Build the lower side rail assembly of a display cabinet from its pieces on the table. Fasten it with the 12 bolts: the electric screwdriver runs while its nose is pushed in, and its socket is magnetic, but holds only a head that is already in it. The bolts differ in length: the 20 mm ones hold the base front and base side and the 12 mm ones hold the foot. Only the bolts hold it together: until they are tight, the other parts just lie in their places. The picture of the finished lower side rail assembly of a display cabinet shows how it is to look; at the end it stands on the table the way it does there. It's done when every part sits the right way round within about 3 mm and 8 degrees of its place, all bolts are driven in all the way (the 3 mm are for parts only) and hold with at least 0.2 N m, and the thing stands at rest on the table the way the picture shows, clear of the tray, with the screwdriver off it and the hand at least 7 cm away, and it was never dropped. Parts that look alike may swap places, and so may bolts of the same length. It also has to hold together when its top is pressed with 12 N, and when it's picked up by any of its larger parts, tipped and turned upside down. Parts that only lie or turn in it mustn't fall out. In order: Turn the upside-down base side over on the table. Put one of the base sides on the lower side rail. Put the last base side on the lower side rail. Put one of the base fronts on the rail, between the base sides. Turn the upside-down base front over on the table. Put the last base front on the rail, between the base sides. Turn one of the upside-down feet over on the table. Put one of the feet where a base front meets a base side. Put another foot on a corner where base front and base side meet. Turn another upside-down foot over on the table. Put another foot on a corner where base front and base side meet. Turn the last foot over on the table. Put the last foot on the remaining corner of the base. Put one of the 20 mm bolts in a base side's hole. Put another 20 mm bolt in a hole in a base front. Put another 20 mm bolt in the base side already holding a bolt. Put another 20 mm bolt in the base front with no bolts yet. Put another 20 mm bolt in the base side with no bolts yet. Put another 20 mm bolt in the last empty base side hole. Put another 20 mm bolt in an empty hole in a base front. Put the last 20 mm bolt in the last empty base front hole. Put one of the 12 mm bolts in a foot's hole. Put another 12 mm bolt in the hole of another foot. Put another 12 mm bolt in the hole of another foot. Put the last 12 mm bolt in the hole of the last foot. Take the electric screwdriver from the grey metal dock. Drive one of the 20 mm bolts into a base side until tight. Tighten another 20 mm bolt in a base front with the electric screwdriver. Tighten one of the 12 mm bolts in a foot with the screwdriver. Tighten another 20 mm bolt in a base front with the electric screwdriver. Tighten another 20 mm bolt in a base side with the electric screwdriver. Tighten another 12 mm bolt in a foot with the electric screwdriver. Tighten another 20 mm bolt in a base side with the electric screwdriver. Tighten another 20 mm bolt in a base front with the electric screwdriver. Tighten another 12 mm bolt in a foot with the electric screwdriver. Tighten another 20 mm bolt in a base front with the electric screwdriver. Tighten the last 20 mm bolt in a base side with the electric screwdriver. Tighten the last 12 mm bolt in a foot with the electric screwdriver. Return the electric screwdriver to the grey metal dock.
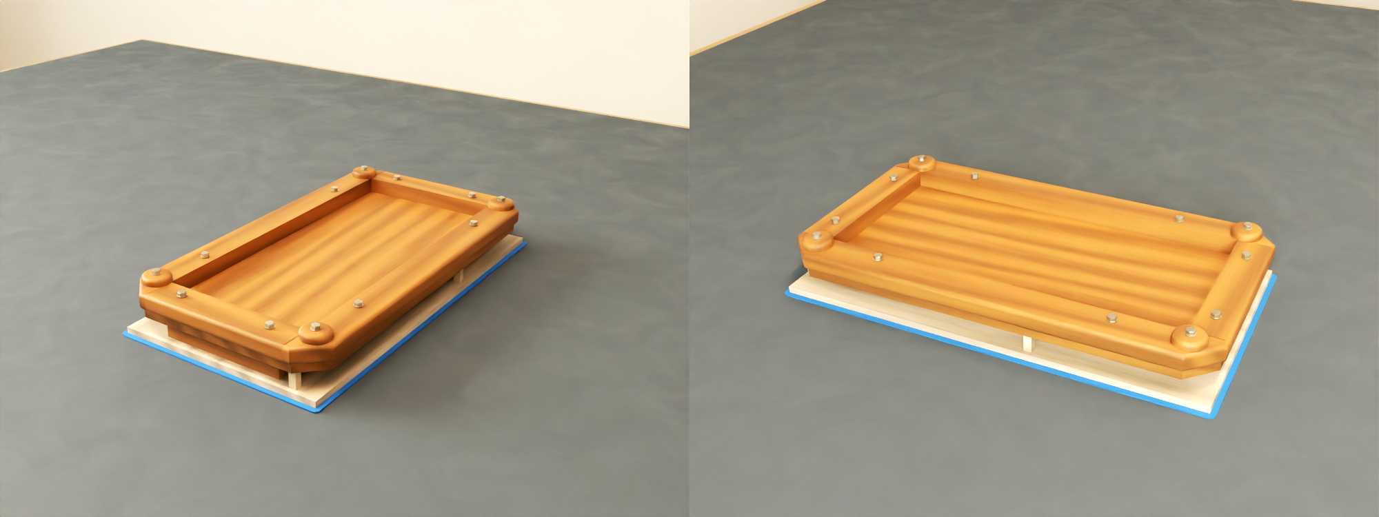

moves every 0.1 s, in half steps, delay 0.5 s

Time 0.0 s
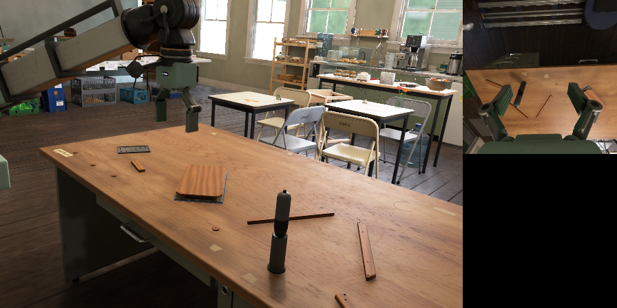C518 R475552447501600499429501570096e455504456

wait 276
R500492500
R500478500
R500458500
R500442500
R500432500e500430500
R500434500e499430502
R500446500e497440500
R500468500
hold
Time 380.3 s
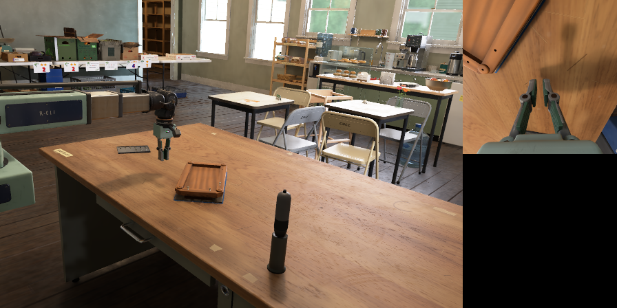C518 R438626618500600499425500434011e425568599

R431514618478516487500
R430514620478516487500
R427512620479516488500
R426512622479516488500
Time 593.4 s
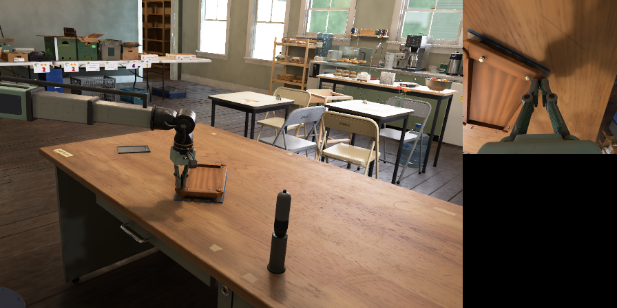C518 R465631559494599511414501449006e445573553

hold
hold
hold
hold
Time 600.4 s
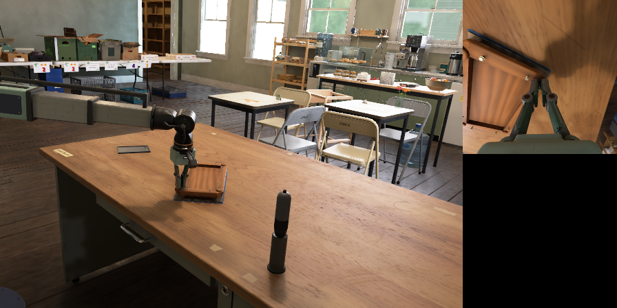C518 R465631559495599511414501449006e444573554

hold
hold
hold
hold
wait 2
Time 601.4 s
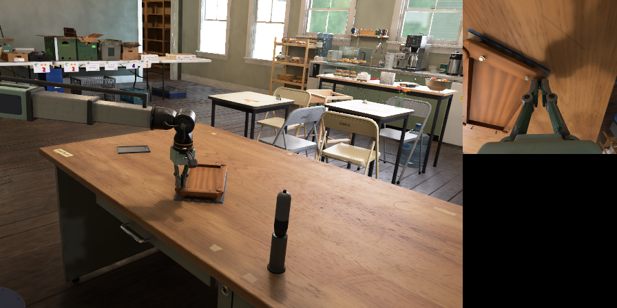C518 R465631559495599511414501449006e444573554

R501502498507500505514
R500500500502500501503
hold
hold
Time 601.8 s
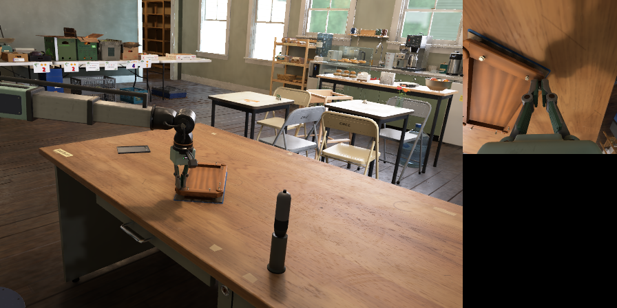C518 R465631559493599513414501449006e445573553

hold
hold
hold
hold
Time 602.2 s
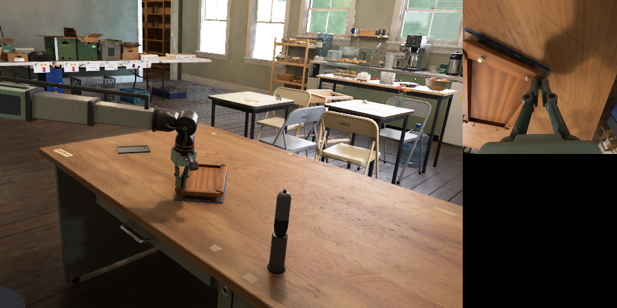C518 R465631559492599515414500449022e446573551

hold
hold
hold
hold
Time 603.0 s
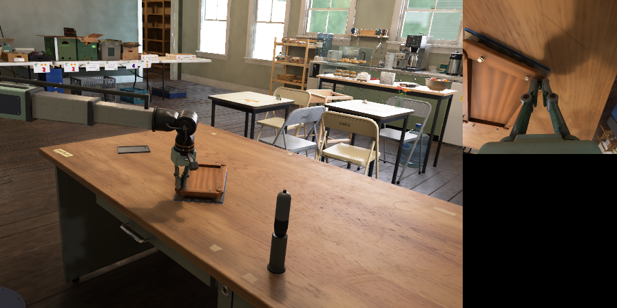C518 R465631559492599515414501449008e446573551

hold
hold
hold
hold
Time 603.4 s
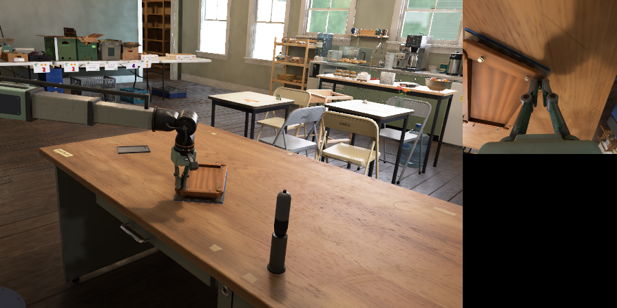C518 R465631559492599515414501449008e446573551

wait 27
R500500500500500500505
R500496500
R500492500
R500484500
R497478508
R487476525497502498500
R478476548493502495500
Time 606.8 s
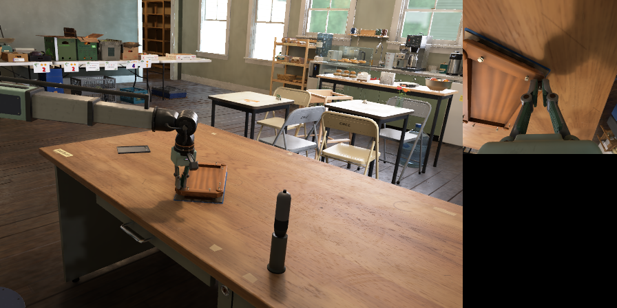C518 R465631559492599515414501449011e446573551

R467476577487504494500
R460476599486506492503
R452478616484508491503
R449484621483508490503
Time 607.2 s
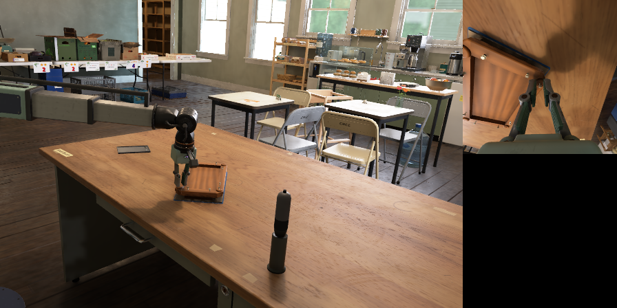C518 R464628561492599514414501450013e446571552

R449492623483508490494
R449498623481508492500
R449504623481508492500
R448508622480508491500
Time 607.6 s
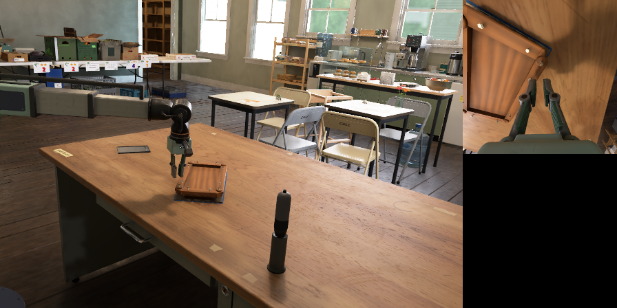C518 R458624576497600507412500452016e437567568

R447510624480508491500
R447512624481506492500
R447510624481506492500
R447510624481508492500
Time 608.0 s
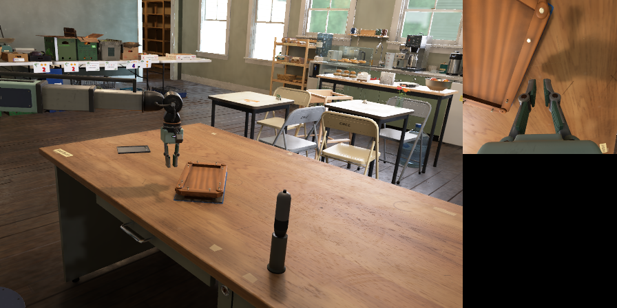C518 R451623593501600497410500456011e427566590

R446510621481508492500
R446512621481508492500
R446512621480508493500
R447510624480508493500
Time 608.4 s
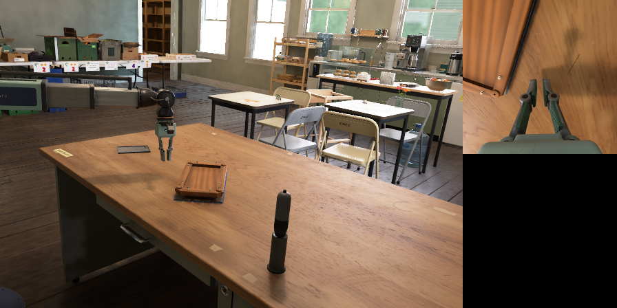C518 R442625613506599486409500459011e417568612

R447510624480508493500
R447510624480508493500
R447512624480508493500
R448512622480508493500
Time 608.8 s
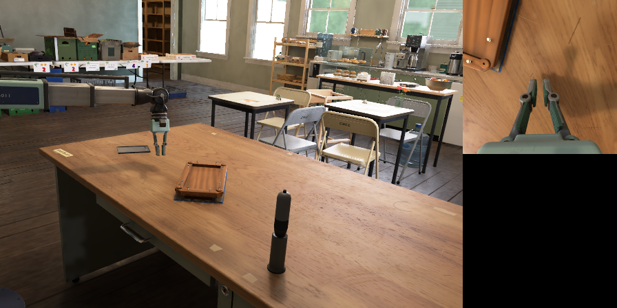C518 R433627633510596475407500464011e408570634

R449512621482508495500
R449512621481508496500
R448512622481508496500
R447512624479508495500
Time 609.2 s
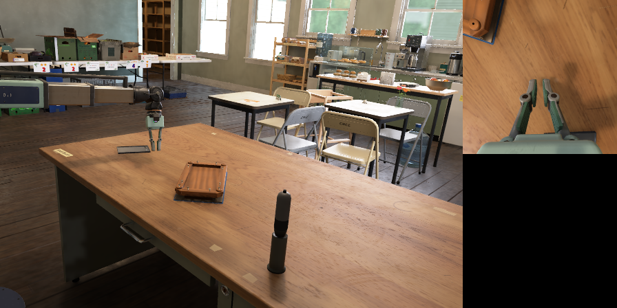C518 R424629655512592463405500468011e400574658

R447516624479508495500
R446522621481506496500
R453530609482506497500
R459534589485506497500
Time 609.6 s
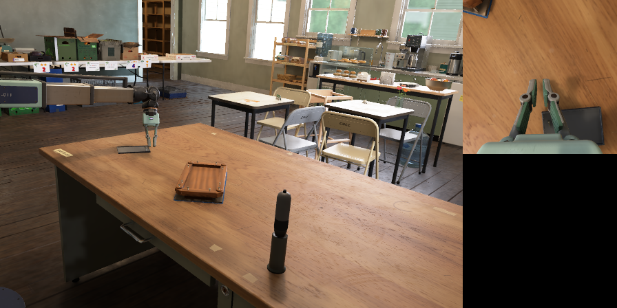C518 R415630675513587453404500473011e394578681

R473532559
R485526536
R493516517
R497508508500500500500
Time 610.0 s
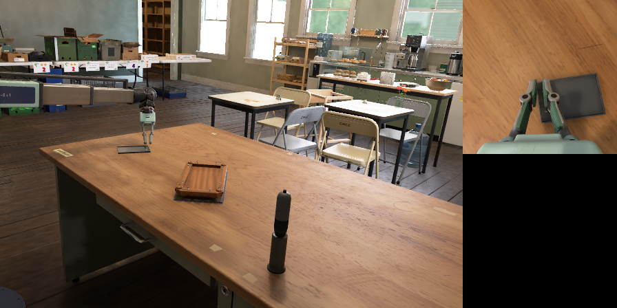C518 R408633692513582444403499476011e387584704

hold
R500500500
hold
hold
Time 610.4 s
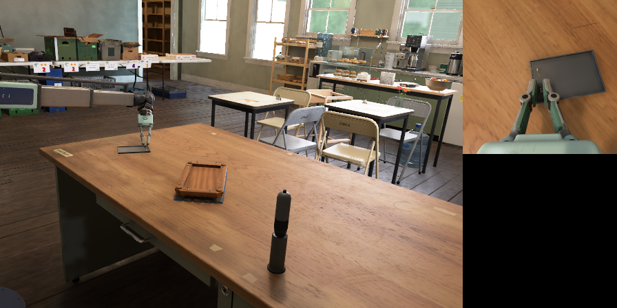C518 R404638700513579440402499478011e384589714

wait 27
R500500500500498500500
R500502497500494500500
R500504497500490500500
R500506497500488500500
R498506499
R498506499500492500500
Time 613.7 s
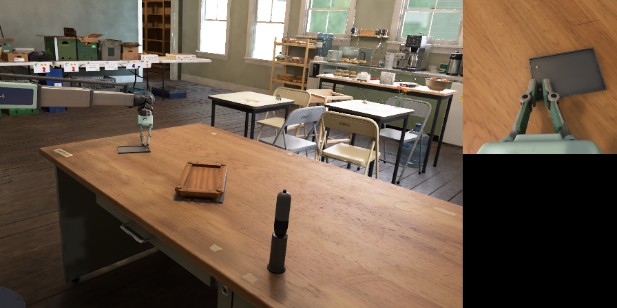C518 R404638700513579440403499478011e384590714

R497504498500488500500
R495504497500482500500
R494504498500472500500
R494506498500462500500
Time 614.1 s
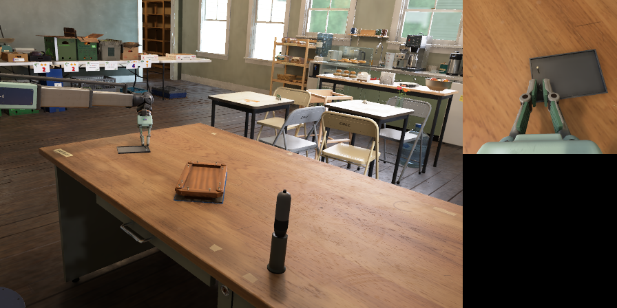C518 R404639700516579441404499473011e382590713

R494506498500454500500
R493506495500452500500
R493504495500452500500
R496500495498456499500
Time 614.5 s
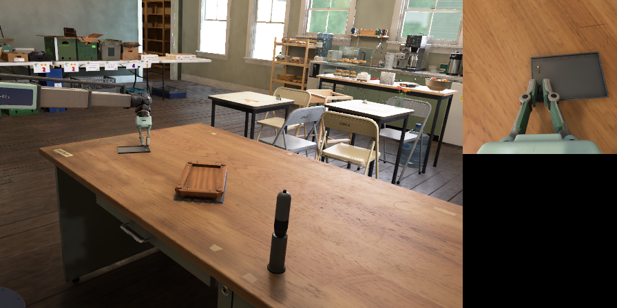C518 R403639699521579443407499464011e379591711

R497500498500464500500
R498498499500474500500
R498496499
R500492500498492496500
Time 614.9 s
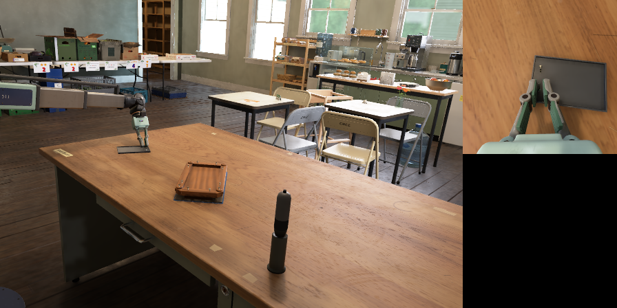C518 R403640698533579449417499445011e371591707

R499490502491498491500
R498490503484500484500
R497494505476500478500
R497496505471500472500
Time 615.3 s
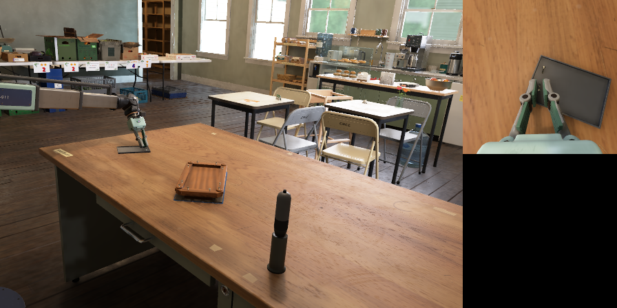C518 R402640698543579456429499430011e366591703

R497498505469500468500
R497500505467500467500
R497500505472500470500
R499500504479500478500
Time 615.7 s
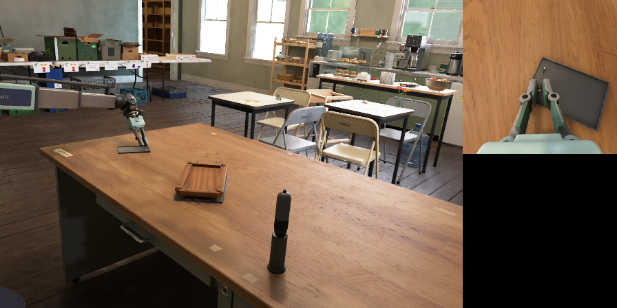C518 R402639698547574453430499428011e363593705

R499500504486500488500
R499500502
R500500500497500498500
R500500500
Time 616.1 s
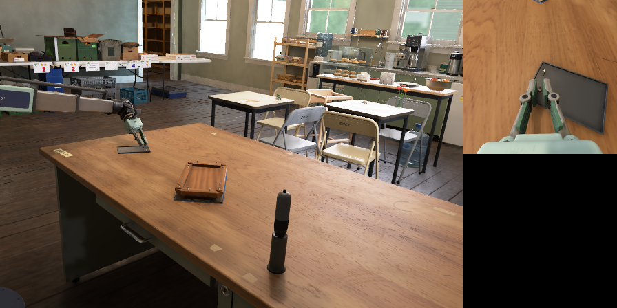C518 R402638699559556442430499429011e358602712

hold
hold
hold
hold
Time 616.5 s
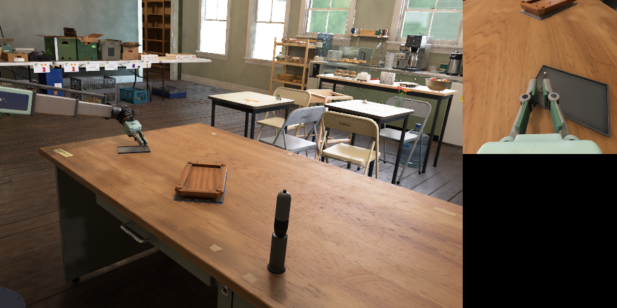C518 R401638699562547438430498429011e356606714

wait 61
R498502499
R498506499
R498510499500502500500
R498514499
R498514499
hold
R500506500500500500489
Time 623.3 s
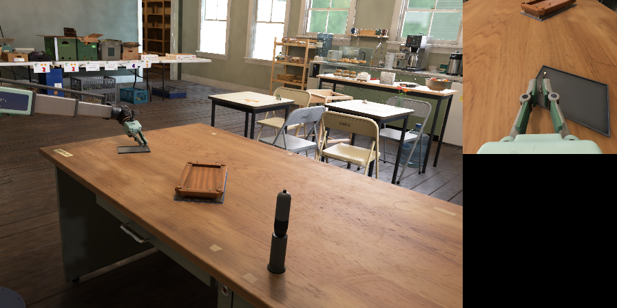C518 R401639699563547438430498429011e356606714

hold
hold
hold
R499498502
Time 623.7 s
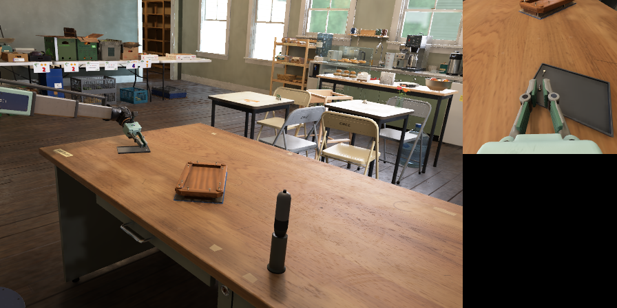C518 R401641699562547437429498429011e356608714

hold
hold
R500502500
hold
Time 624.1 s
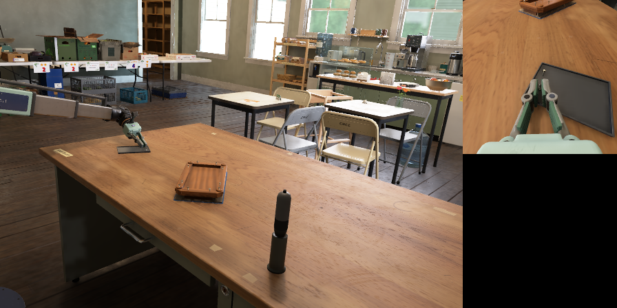C518 R401641699562547437429499429006e356608714

hold
hold
hold
hold
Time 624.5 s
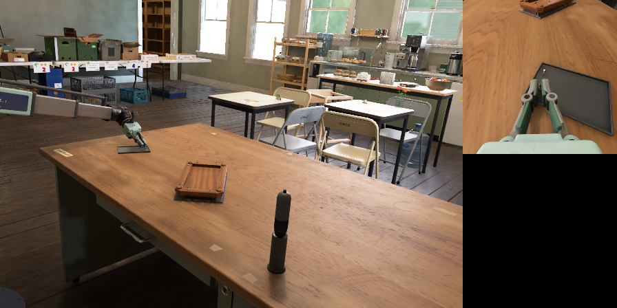C518 R401641699562547437429498429006e356608714

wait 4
R500498500
R500492500
R501482498
R506476495502500501500
R520474485507500505500
R541474470510500510500
R566472451516500516500
R584470437521500519500
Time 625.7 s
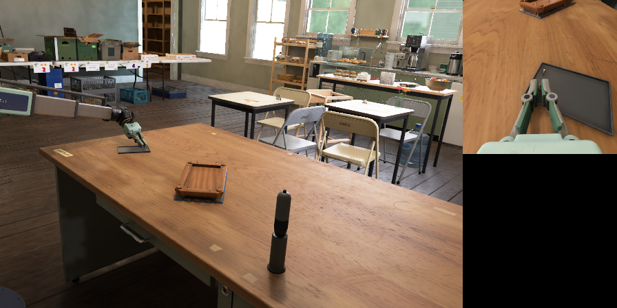C518 R401640699562547437429498429006e356607714

R597472429525500523500
R602474425526500526500
R602478425526500526500
R603480423526500526500
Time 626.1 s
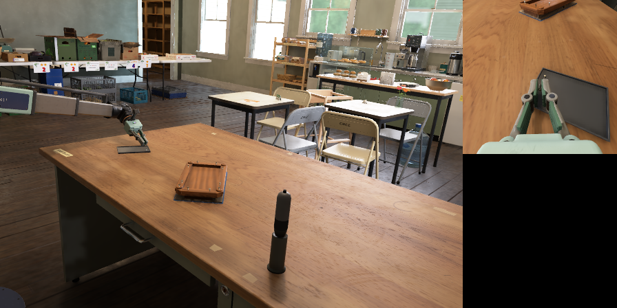C518 R406636696560552439429498429006e362601710

R601482422527500524500
R604482422527500524500
R605482420527500524500
R607484421526500526500
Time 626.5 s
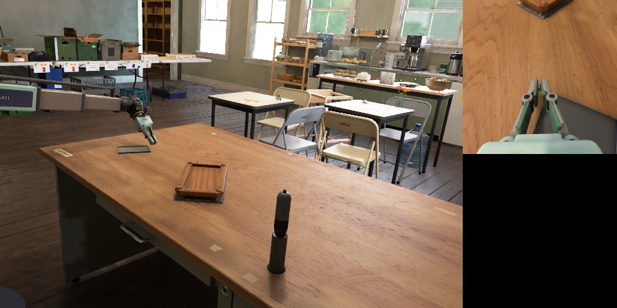C518 R420632685553566446429499429006e379589695

R608484420526500526500
R608486420526500526500
R608488420527500524500
R607488421527500524500
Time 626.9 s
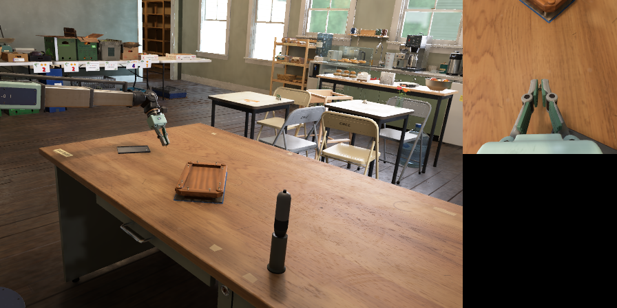C518 R437629673542580457429499429006e399580678

R605490420527500524500
R607490421527500524500
R608488420526500526500
R608486420526500526500
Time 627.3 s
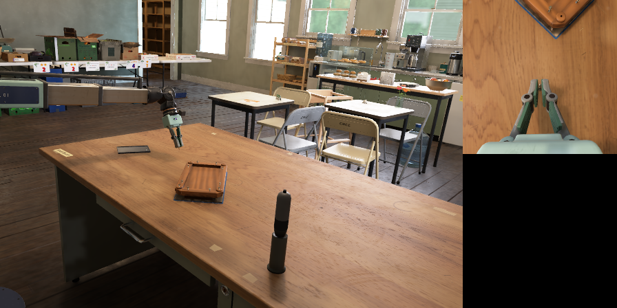C518 R456626659528591471430499429006e421573661

R607486421528500527500
R606488423529500525500
R605494425527500524500
R597502429525500523500
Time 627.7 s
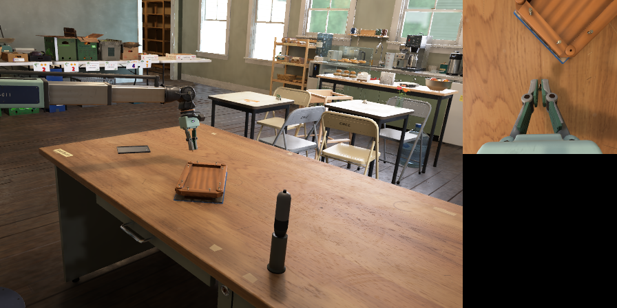C518 R471625648517597483430500429006e444568644

R582514440521500519500
R561524455516500516500
R538528473
R519524487
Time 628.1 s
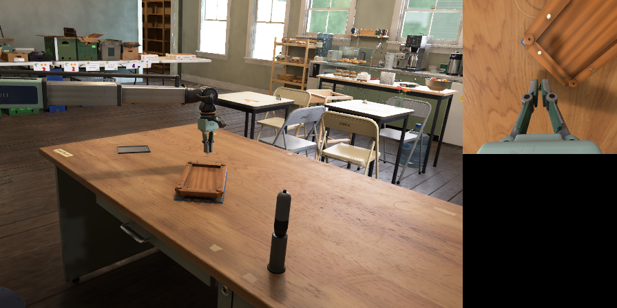C518 R490623634501600500430500429006e468566626

R508516496
hold
hold
R500500500
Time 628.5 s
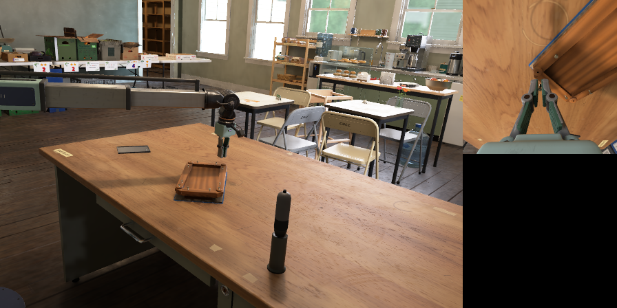C518 R502626626491599510430501429006e484569614

hold
hold
hold
hold
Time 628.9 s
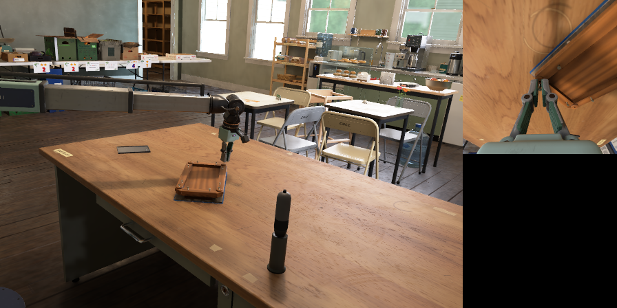C518 R503628625491599510430501429006e485571613

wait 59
R500502500
R500504500
R500506500
R501506498
R501506498
R500506500
R500508500
hold
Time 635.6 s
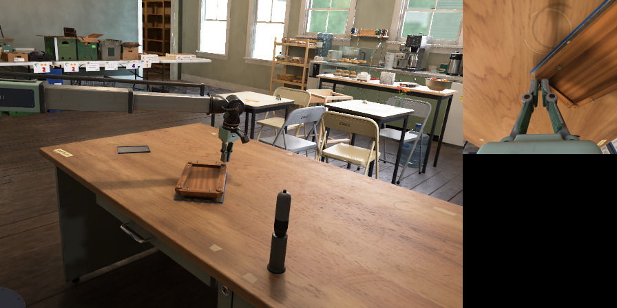C518 R503628625491599510430501429006e485571613

R500506500
hold
R500502497
hold
